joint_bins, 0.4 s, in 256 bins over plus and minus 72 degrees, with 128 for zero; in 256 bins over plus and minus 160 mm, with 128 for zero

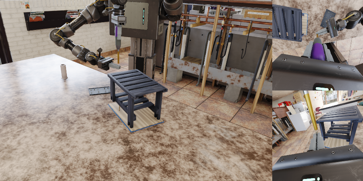R joints 49 42 -105 119 15 3 -137, 368 1 185, 17 98 -9, 99 -17 0, 2. L joints 125 3 -98 119 -66 25 -15, 373 3 375, 2 -3 -100, -71 -71 0, 32. Torso joints 783. Base. Camera 1478 518 624, -85 -30 -44, -35 94 3

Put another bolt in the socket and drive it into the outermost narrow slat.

128 128 128 128 128 128 128 0 128 130 128 131 129 127 129 0 128 128 128 128
